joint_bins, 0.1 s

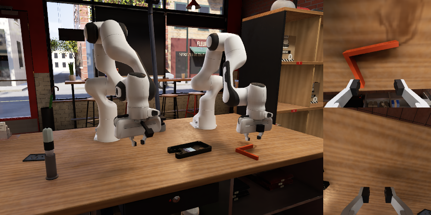R joints -15 13 20 135 -8 34 1, 570 -310 140, -1 -1 -100, 18 -98 0, 26. L joints 7 20 -2 135 1 25 1, 570 316 81, 0 0 -100, 5 100 0, 60. Camera 1410 -542 451, -91 36 -18, 37 93 0

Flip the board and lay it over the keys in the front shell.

128 128 128 128 128 128 128 84 121 122 128 138 129 125 115 192
